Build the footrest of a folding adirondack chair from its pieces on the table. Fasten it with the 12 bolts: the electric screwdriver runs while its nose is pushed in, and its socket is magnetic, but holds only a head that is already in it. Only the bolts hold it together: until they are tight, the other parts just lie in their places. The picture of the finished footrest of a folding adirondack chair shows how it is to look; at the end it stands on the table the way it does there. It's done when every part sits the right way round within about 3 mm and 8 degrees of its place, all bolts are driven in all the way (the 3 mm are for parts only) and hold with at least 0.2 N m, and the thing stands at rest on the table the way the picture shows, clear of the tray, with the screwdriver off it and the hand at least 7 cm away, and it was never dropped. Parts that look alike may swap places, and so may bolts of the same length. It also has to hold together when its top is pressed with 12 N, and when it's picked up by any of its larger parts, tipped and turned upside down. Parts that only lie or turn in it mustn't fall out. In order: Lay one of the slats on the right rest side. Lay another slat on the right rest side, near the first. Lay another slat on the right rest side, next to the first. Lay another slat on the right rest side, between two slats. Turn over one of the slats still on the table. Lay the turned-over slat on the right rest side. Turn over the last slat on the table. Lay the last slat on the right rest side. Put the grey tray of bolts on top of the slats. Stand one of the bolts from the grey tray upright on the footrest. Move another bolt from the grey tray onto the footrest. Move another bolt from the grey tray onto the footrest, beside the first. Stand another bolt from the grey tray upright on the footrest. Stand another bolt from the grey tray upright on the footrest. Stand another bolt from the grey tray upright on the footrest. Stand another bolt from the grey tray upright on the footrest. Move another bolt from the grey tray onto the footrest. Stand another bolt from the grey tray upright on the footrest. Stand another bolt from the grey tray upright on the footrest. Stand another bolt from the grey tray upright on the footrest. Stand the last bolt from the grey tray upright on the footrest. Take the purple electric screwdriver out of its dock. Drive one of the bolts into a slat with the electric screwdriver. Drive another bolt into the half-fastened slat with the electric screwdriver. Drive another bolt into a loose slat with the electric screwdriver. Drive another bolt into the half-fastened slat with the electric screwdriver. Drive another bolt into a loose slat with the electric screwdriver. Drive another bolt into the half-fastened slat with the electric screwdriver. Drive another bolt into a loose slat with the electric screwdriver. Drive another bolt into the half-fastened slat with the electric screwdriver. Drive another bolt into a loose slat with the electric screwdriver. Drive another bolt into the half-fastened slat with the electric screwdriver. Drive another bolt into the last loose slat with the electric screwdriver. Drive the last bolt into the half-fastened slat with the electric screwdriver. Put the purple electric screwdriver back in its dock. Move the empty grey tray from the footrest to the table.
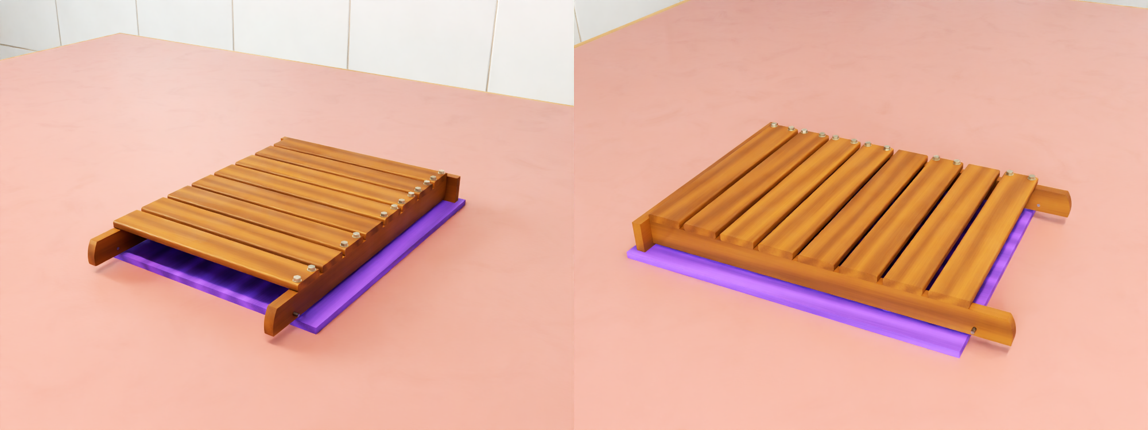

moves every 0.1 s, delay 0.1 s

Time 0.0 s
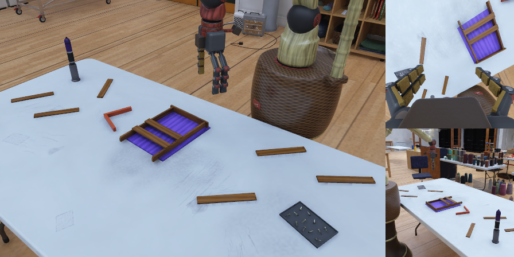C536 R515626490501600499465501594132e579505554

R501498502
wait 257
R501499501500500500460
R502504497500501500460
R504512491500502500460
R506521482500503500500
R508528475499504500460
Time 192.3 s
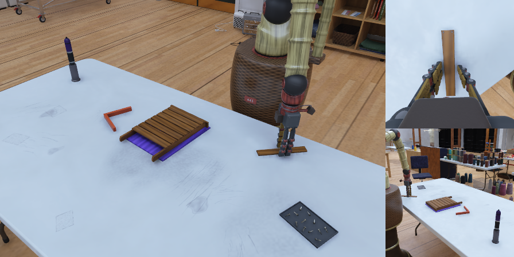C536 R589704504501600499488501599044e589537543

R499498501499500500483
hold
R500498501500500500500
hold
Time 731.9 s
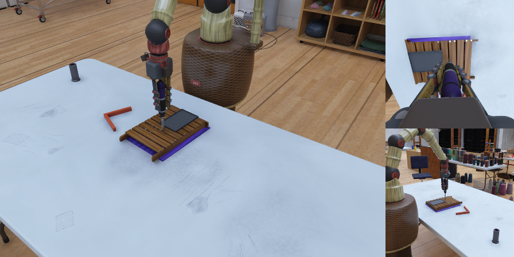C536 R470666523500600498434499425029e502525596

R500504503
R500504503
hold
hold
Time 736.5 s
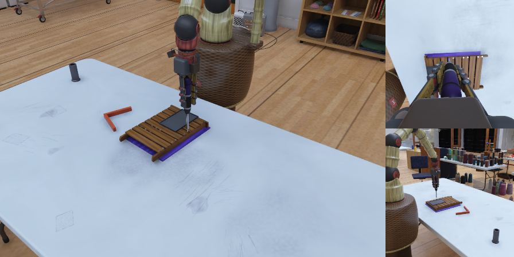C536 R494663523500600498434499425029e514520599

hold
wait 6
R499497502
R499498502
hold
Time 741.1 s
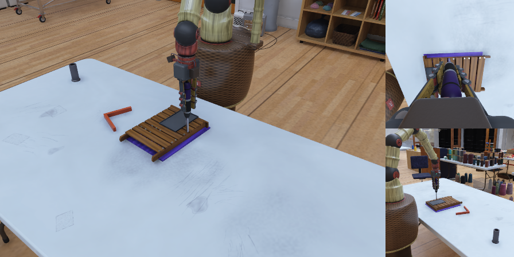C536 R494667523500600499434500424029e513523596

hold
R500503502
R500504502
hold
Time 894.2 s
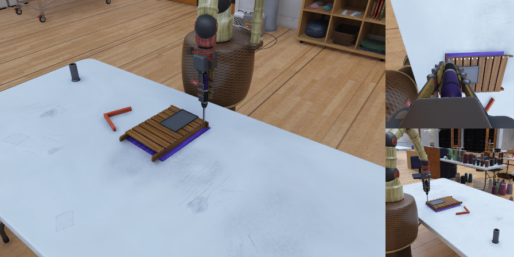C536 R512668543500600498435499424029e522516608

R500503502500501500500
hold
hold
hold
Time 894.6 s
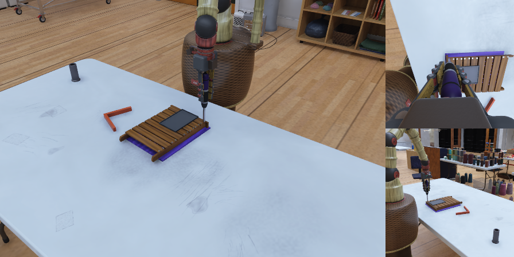C536 R512668543500600499434499425029e522516608

hold
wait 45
R500501503
R500498503
R500494503
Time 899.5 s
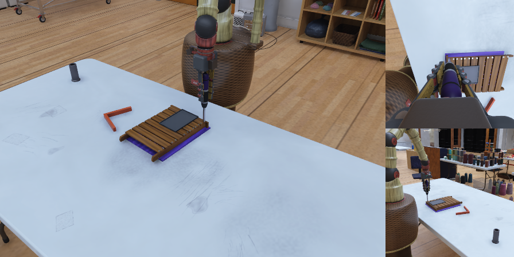C536 R512668543500600498434499425029e522515608

R500492503
R500490503
R500488502
R497490503
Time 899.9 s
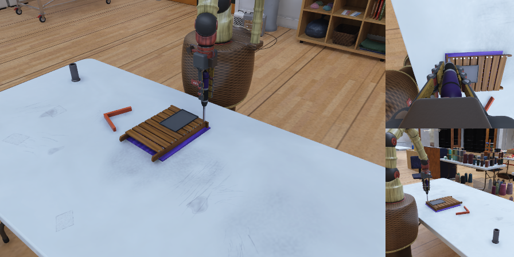C536 R512665543500600498434499425029e522514611

R490491508
R480490514
R469486522
R461484528
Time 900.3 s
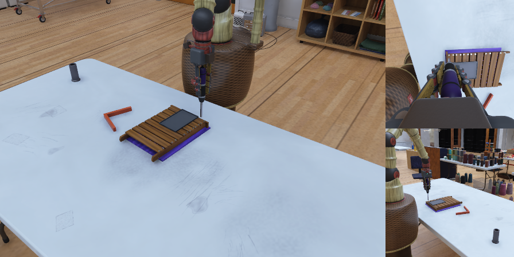C536 R507662546500600498434499425029e521512614

R458483529
R457483529
R456483528
R457484529
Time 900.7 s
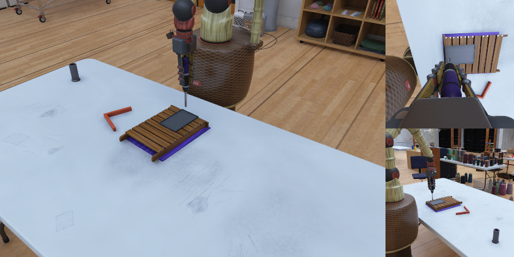C536 R487655560501600498434499425029e514507627

R456484529
R456485530
R456486530
R456487529
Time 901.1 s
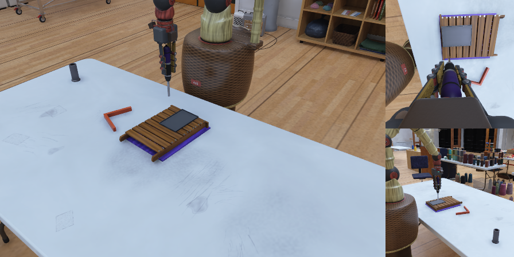C536 R468650572501600498434499425029e511505635

R455488529
R454489530
R454491532
R453493533
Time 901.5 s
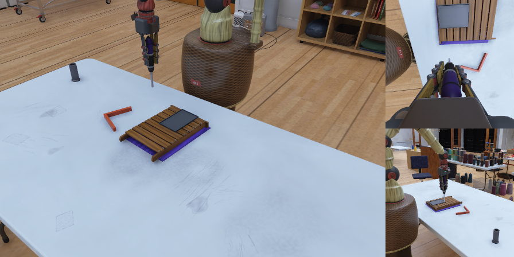C536 R449645585501600498434499425029e505504639

R453494532
R453495531
R454496531
R456496531
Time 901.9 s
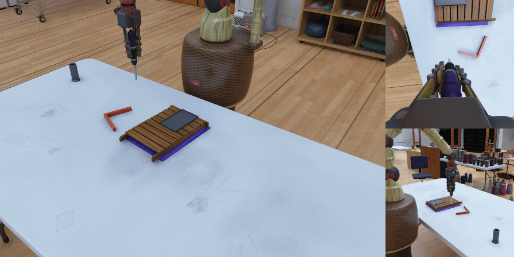C536 R431644597500600498434499425029e498505641

R455495531
R453495531
R453497530
R454499528
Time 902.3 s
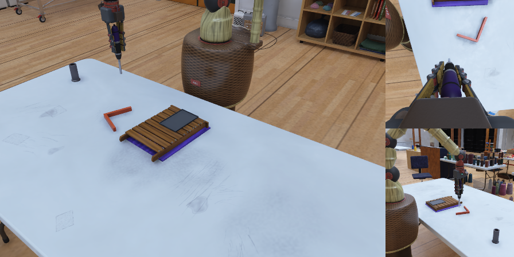C536 R411643610500600498434499425029e488508643

R456499528
R456498529
R456497529
R456497529
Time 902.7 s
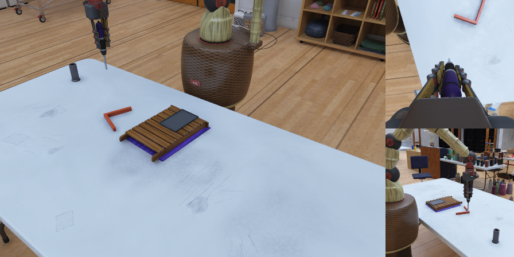C536 R389643625501600499434499425029e472515647

R456497529
R456498529500501501500
R456498529
R457498530500500501500
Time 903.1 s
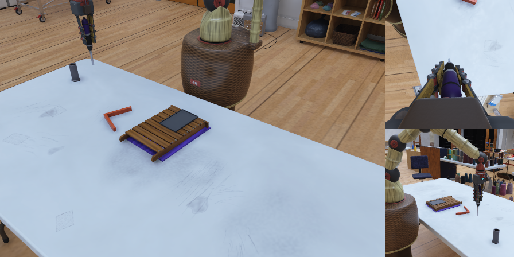C536 R369643637501600499433499426029e459523652

R456499531
R456502531
R458506528
R463509524
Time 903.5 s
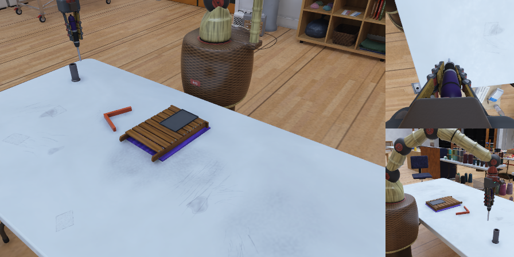C536 R350645651501600499433500425029e445535658

R474513517
R486517511
R496524505
R501530502
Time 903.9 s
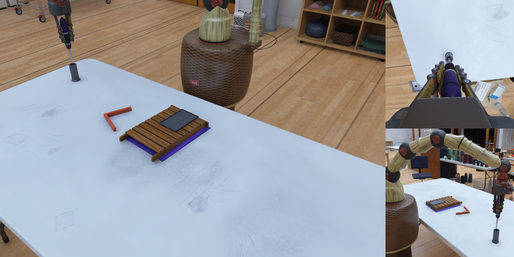C536 R339652658500600499433499425029e438545660

R503531500
R502526500
R502521500
R501516501
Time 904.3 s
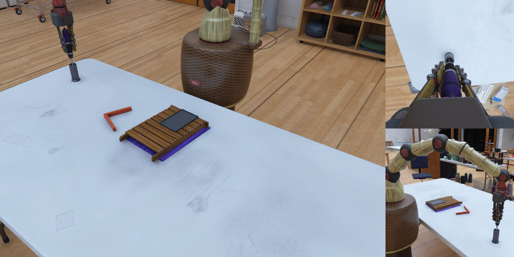C536 R339666658500600499433499425029e435551660

R501512501
R502510500
R502507500
R502504500
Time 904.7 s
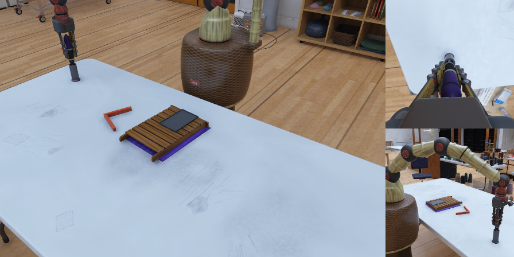C536 R339673658500600499433499425029e433554660

R501502500
R501501500
hold
hold
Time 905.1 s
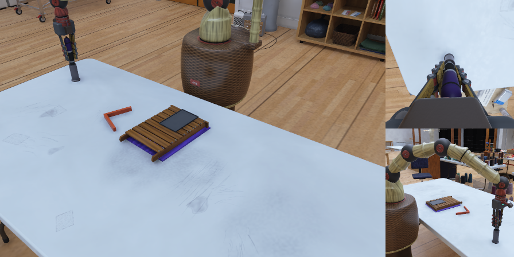C536 R339674658500600499433499425029e433555660

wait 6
R502499501500500500527
R502498501
R502496501
R501488501501500501500
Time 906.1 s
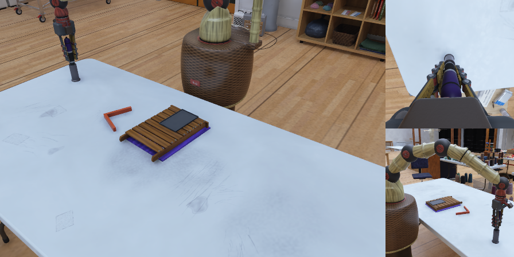C536 R339675658500600498433499425029e433555660

R501478501
R502467500501500500500
R502461499501500500500
R501456499501500500500
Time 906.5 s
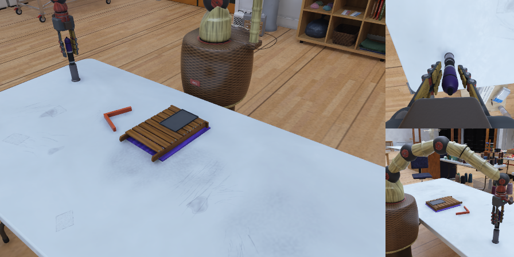C536 R339665658500600499433499425055e436548660

R502454499501500500500
R502456500501500500500
R502461500501500500500
R502471500
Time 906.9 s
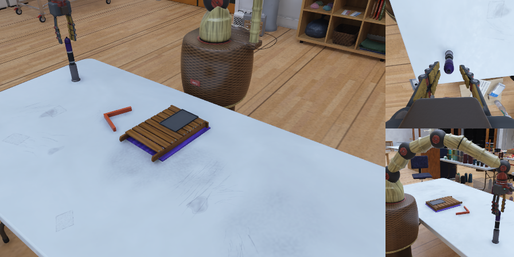C536 R339648658499600501433500426057e440541659

R502481500
R501491500501500500500
R501496500
hold
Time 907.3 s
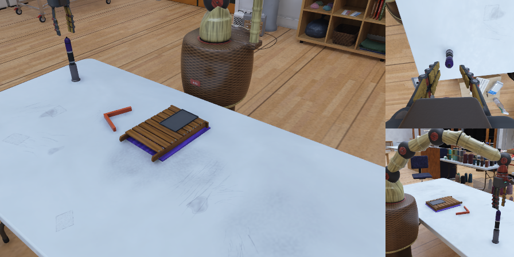C536 R339640658499600502433500426057e441538659

hold
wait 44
R502498500500500500540
R507499497500501500540
R514501492500504500540
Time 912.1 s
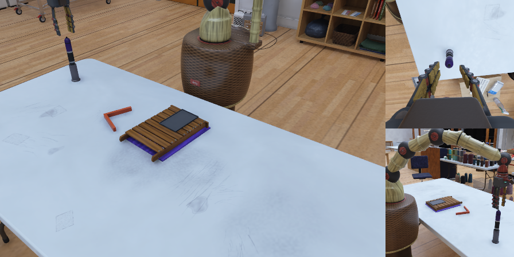C536 R339640658499600502433501426057e442538659

R524504483500507500540
R532507475500509500540
R538509471500511500540
R540511469500512500538
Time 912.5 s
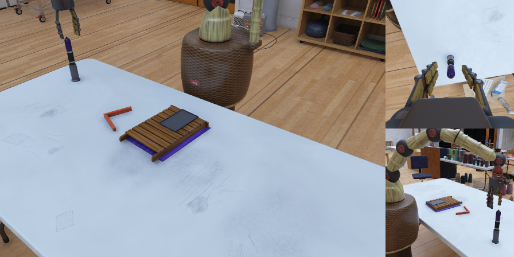C536 R348643651499600502427501432073e447533656

R541511469500512500500
R541511470499512500500
R541509470499513499500
R542509471500513499500
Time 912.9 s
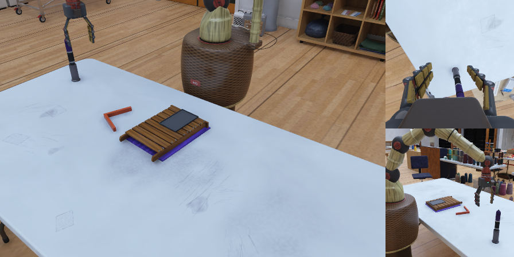C536 R368649636499600502414500449097e459524648

R541509471500512499500
R542509470499512499500
R542510470499512499500
R541511470500512500500
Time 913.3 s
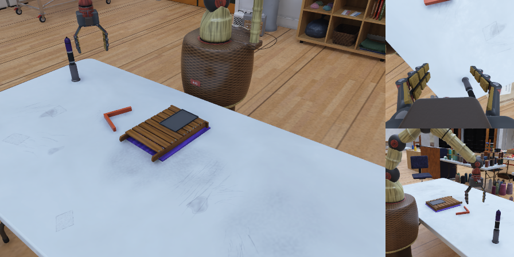C536 R385654623499600501406500466110e468519643

R541512470500512500500
R542511470499512499500
R542511469499512499500
R542512468499512499500
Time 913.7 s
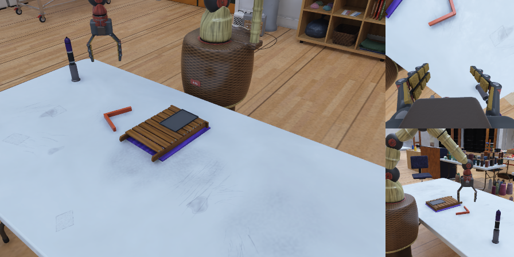C536 R401659611499600502402500482110e474518638

R541512468500512499500
R541511469500512500500
R541511470499512500500
R542510470499511499500
